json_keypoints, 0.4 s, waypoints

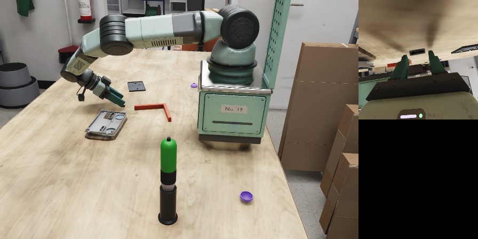R 426 -202 27, -72 -26 -64, 34 -94 1, 52. Camera 110 936 563, 5 -88 -47, -100 -7 3
{"arm": {"points": [512.2, -170.8, 103.9, 413.5, -168.5, 26.8, 437.9, -236.2, 27.3]}}

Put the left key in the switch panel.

{"arm": {"points": [517.2, -169.5, 89.1, 413.1, -168.9, 19.5, 437.5, -236.6, 19.6]}}
